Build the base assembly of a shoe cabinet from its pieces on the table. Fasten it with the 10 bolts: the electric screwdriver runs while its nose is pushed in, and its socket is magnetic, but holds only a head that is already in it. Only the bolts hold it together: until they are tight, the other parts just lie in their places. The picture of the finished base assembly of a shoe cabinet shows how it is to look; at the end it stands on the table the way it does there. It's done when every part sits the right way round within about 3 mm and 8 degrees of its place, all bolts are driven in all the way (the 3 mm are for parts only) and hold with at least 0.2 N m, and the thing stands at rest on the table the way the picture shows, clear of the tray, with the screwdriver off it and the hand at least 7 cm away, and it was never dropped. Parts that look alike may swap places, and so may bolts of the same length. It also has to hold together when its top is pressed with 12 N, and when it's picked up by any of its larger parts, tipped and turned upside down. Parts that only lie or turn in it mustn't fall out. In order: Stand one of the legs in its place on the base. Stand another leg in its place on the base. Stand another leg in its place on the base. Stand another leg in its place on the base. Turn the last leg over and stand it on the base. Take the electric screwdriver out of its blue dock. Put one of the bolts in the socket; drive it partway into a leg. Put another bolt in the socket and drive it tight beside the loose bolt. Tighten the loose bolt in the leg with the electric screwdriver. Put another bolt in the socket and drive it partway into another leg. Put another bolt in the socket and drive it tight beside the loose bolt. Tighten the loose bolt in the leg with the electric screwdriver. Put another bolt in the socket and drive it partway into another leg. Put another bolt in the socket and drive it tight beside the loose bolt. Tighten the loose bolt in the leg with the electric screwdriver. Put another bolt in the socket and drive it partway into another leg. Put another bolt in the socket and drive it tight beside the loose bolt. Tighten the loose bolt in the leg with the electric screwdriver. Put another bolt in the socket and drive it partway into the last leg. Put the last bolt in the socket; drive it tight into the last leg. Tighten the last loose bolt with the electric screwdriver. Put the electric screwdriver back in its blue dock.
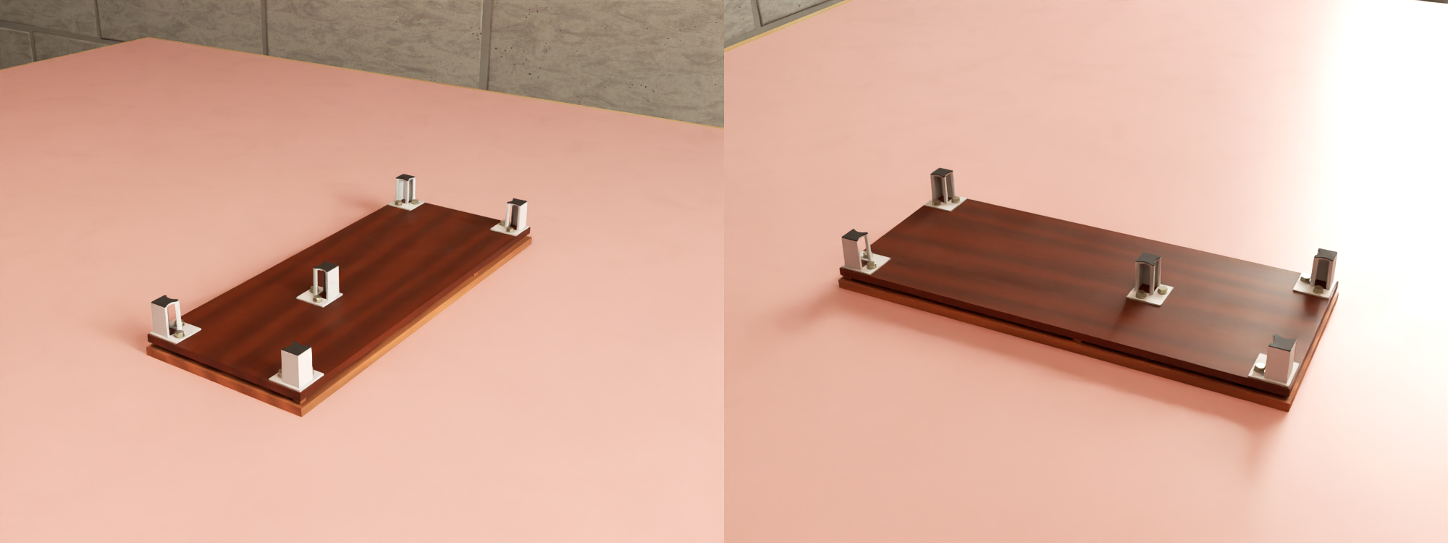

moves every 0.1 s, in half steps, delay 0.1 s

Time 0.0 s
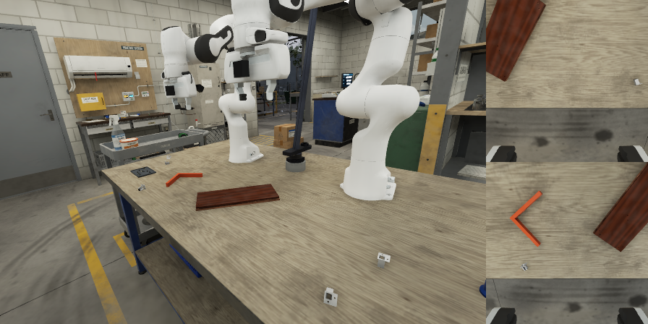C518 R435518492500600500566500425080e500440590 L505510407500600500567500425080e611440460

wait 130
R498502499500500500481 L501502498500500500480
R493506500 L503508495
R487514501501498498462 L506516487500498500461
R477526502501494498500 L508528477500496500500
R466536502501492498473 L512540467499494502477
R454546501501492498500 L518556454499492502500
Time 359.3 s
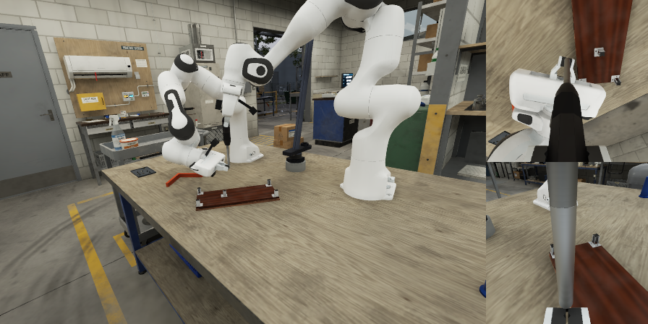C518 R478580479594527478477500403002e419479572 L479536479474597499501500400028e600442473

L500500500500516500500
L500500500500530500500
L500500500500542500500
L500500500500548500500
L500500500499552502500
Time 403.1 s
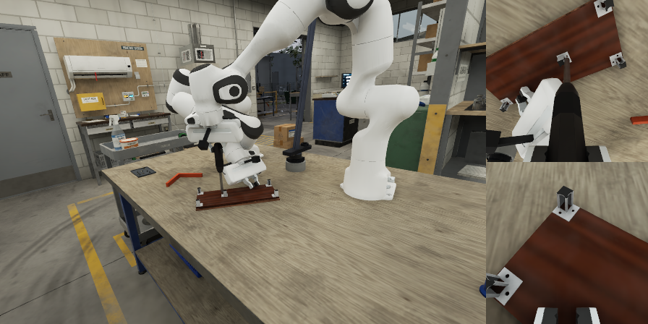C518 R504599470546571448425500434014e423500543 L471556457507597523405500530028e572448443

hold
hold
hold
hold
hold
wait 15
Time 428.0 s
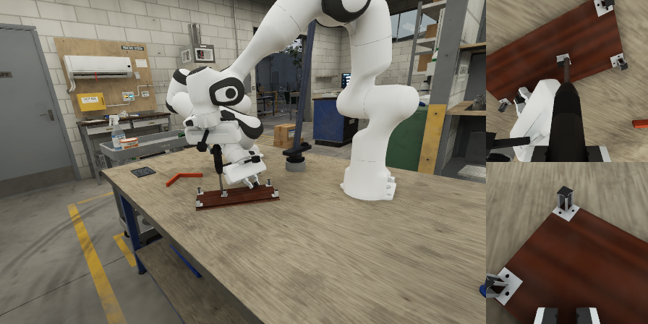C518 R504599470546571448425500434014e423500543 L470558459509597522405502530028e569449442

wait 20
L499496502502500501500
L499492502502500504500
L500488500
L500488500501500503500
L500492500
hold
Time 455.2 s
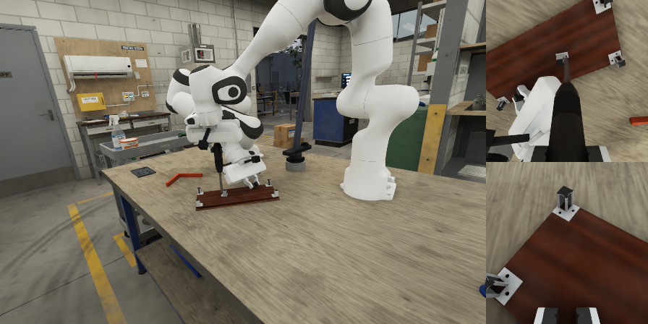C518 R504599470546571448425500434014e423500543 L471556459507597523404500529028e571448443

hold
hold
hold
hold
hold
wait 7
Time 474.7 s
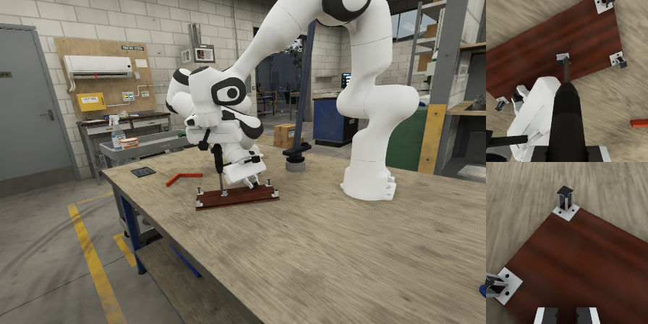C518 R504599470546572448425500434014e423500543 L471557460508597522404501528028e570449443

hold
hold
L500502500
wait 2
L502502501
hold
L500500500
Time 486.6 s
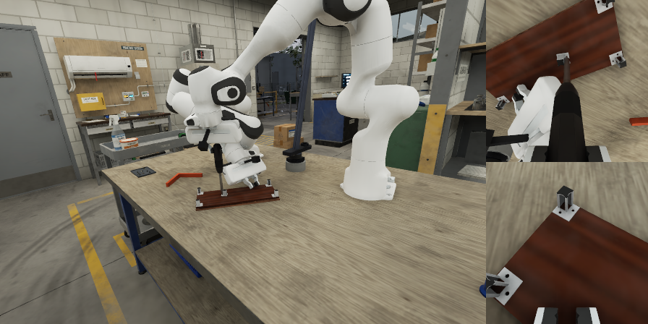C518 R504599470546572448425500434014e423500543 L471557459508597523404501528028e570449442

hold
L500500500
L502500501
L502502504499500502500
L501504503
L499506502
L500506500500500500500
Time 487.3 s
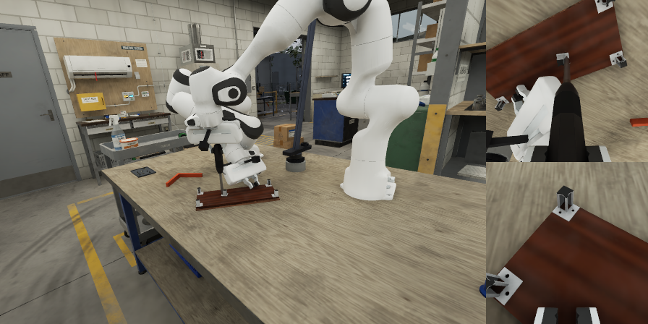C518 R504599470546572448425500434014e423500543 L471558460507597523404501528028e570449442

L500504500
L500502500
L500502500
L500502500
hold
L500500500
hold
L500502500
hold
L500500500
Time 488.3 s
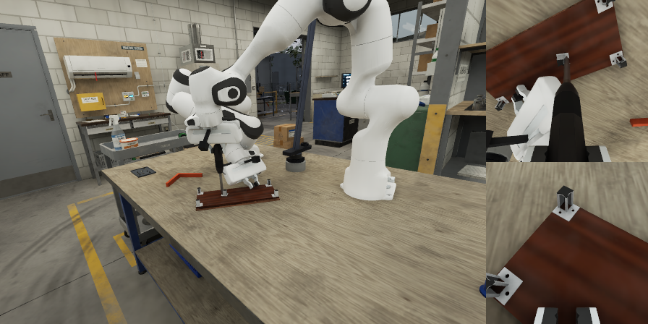C518 R504599470546572448425500434014e423500543 L471557460507597523404501528028e570449442

hold
L500502500
hold
hold
hold
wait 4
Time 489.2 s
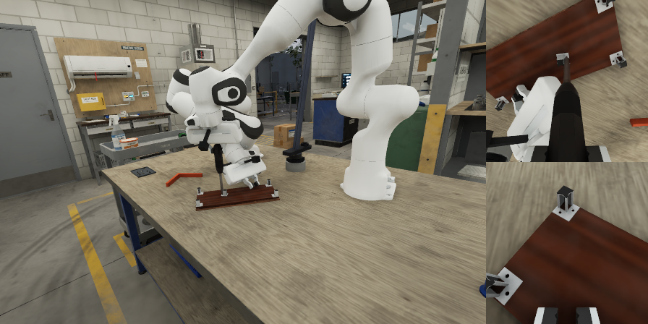C518 R504599470546572448425500434014e423500543 L471557460507597523404501528028e570449442

hold
hold
hold
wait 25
L500500500
L500496500
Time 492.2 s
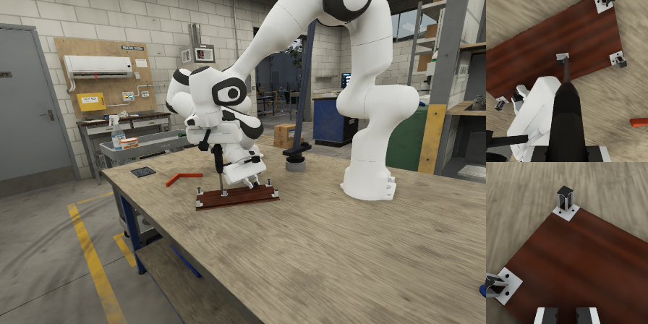C518 R504599470546572448425500434014e423500543 L471557460507597523404501528028e570449443

L500492500
L500488500501500503500
hold
L500494500
hold
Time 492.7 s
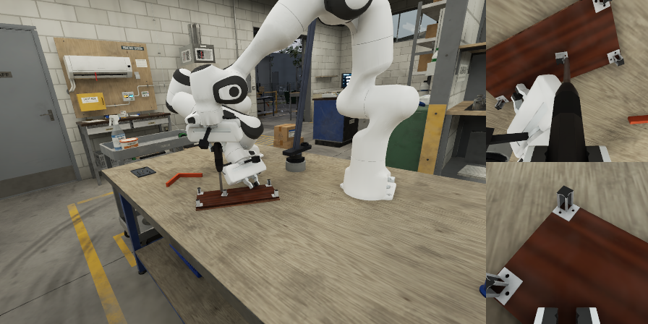C518 R504599470546572448425500434014e423500543 L471556460506597523404499529028e572448443

L498498499
hold
hold
L500498500
hold
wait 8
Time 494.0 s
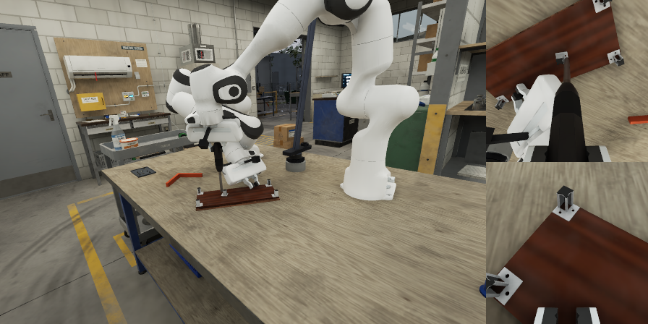C518 R504599470546572448425500434014e423500543 L471556460506597523404499529028e572448443

hold
hold
hold
hold
hold
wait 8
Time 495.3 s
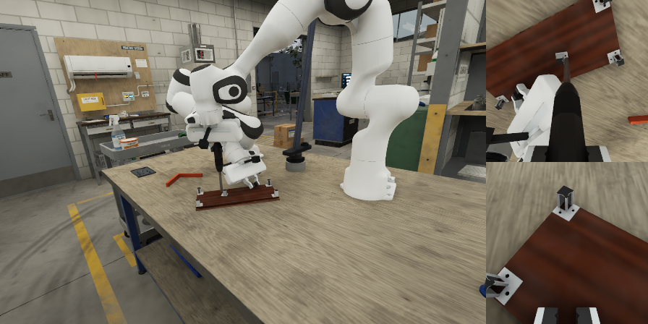C518 R504599470546572448425500434014e423500543 L471556460506597523404499529028e572448443

hold
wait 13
L498502499499500497500
L496506500500500496500
L496508500500500496500
hold
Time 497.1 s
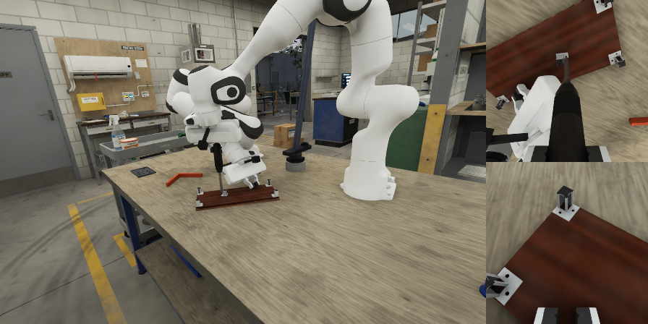C518 R504599470546572448425500434014e423500543 L470557460509597523404502528028e570449442

hold
hold
hold
hold
hold
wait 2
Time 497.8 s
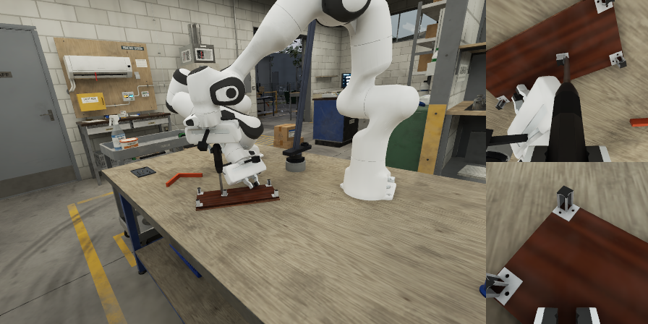C518 R504599470546572448425500434014e423500543 L470557460509597523404502529028e570449442

hold
L500500500
hold
L500500500501500498500
L500498500
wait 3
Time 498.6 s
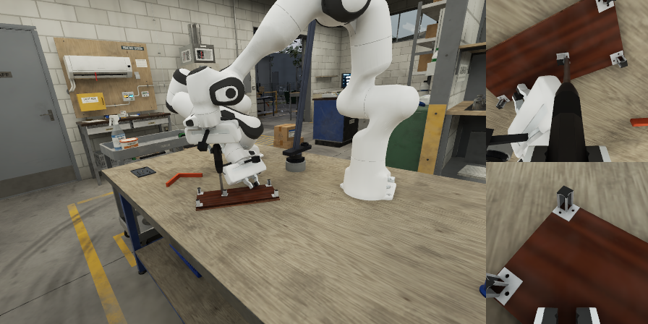C518 R504599470546572448425500434014e423500543 L470557460509597523404502529028e569449442

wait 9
L503500499499500502500
L504502500
L502502501
L502504501
hold
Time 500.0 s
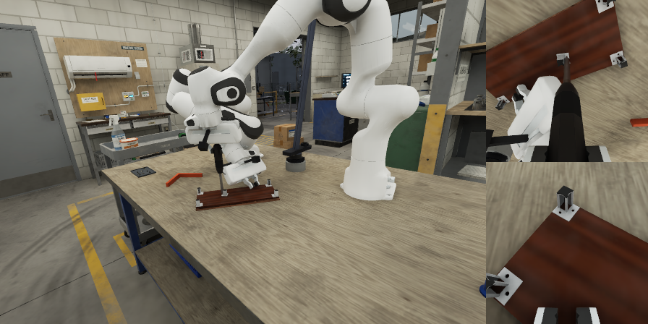C518 R504599470546572448425500434014e423500543 L471557460508597523404502528028e570449442

hold
L500502500
L500500500
hold
hold
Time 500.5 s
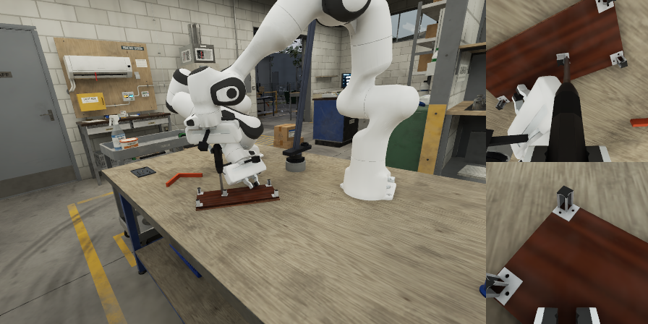C518 R504599470546572448425500434014e423500543 L471557460508597523404502528028e570449442

hold
hold
hold
hold
hold
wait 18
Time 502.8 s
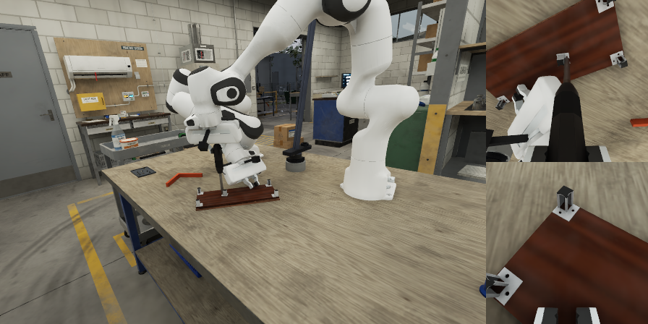C518 R504599470546572448425500434014e423500543 L471557460508597523404502529028e570449442

hold
hold
hold
hold
hold
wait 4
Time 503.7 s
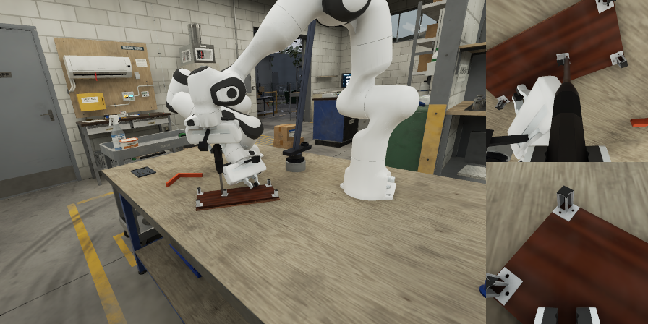C518 R504599470546572448425500434014e423500543 L471557460508597523404502529028e570449442

hold
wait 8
L500498500501500503500
L500494500
L500490500
L500486500501500503500
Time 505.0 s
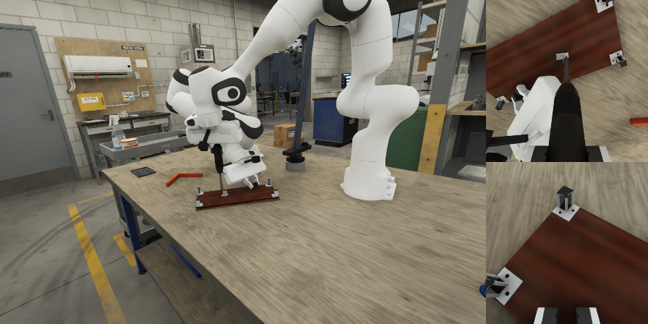C518 R504599470546572448425500434014e423500543 L471557460507597523404501529028e570449442

hold
hold
hold
hold
hold
hold
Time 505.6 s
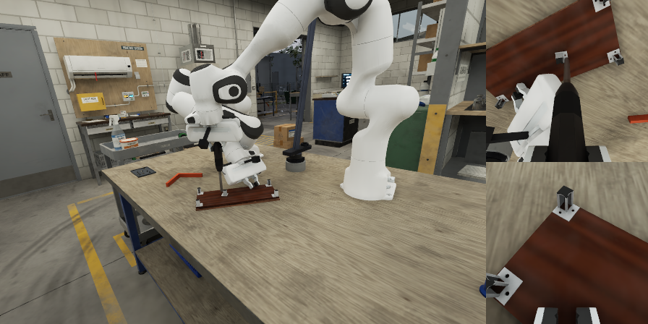C518 R504599470546572448425500434014e423500543 L471556460506597523404499529028e572448443

hold
hold
hold
hold
hold
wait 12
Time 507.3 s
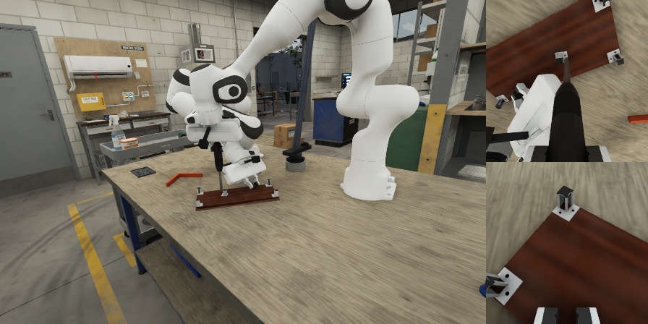C518 R504599470546572448425500434014e423500543 L471556460506597523404499529028e572448443

hold
hold
hold
hold
hold
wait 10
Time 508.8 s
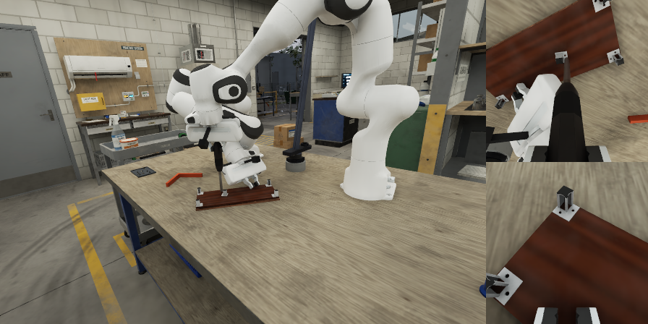C518 R504599470546572448425500434014e423500543 L471556460506597523404499529028e572448443

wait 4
L500500500
L500504500499500497500
L500508500
L500506500
hold
hold
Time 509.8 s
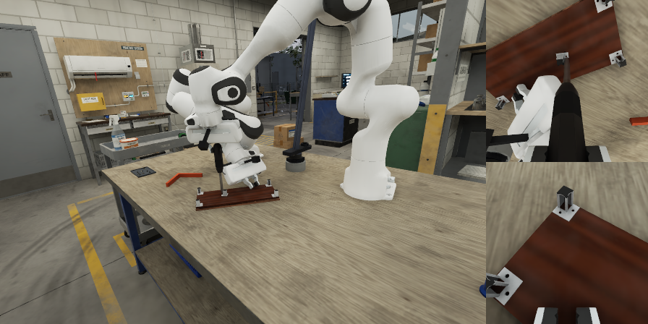C518 R504599470546572448425500434014e423500543 L471557460507597523404501529028e571449443

hold
hold
L500500500
hold
hold
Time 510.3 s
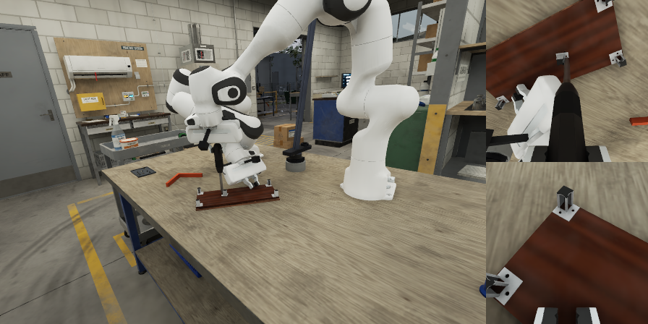C518 R504599470546572448425500434014e423500543 L471557460507597523404500529028e571448443

hold
hold
hold
hold
hold
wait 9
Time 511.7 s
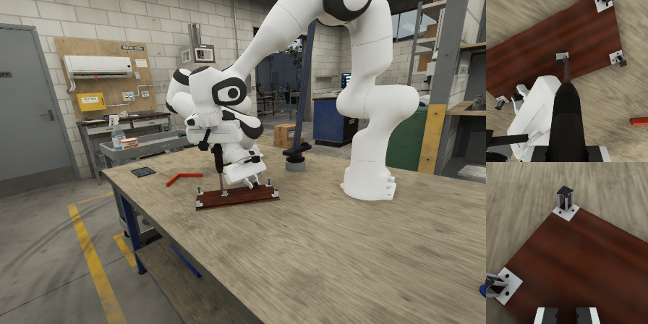C518 R504599470546572448425500434014e423500543 L471557460507597523404501529028e570449443

hold
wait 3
L501500498500498500500
L502502497
L502504497
L501504498
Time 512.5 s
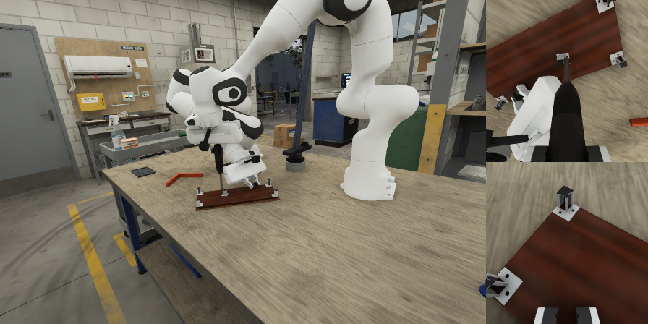C518 R504599470546572448425500434014e423500543 L471557460507597523404500528028e571448443

L500504500500500500500
L500502500
L500500500
hold
hold
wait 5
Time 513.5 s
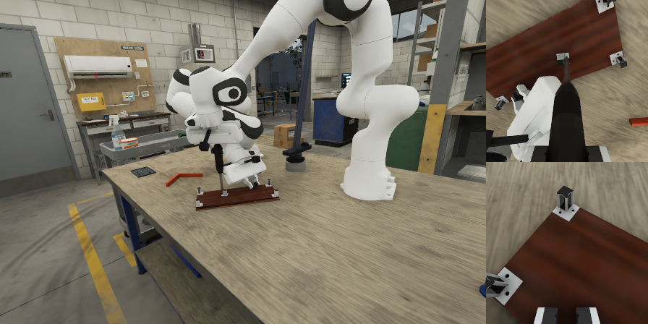C518 R504599470546572448425500434014e423500543 L471557459507597523404500528028e571448442

hold
hold
hold
hold
hold
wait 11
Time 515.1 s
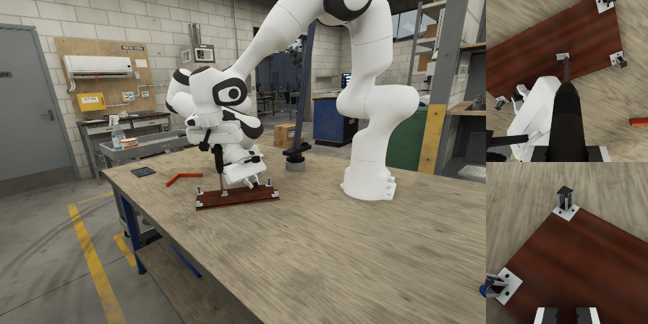C518 R504599470546572448425500434014e423500543 L471557459507597523404500528028e571448442

hold
hold
hold
hold
hold
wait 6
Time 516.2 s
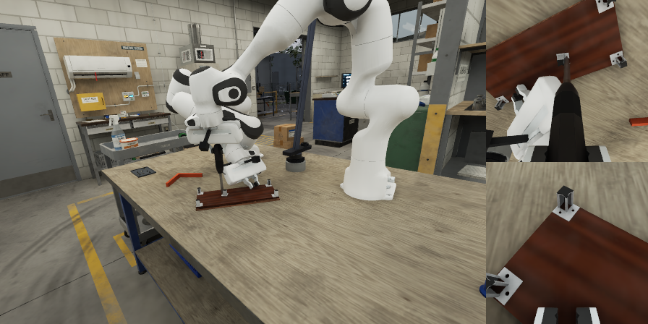C518 R504599470546572448425500434014e423500543 L471557459507597523404500528028e571448442

hold
hold
hold
hold
hold
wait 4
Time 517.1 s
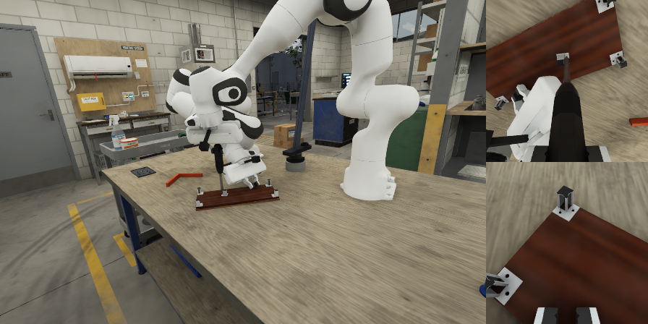C518 R504599470546572448425500434014e423500543 L471557459507597523404500528028e571448442

hold
L500496500
L500492500
L498488499
L498490499501500503500
L500494500
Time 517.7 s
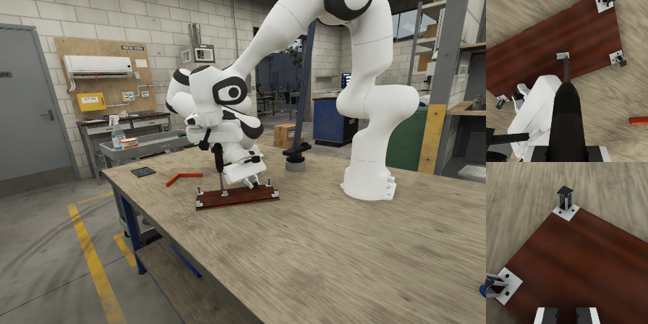C518 R504599470546572448425500434014e423500543 L471556459507597523404500528028e571448443

L502498501500500500500
L500498500
hold
hold
hold
hold
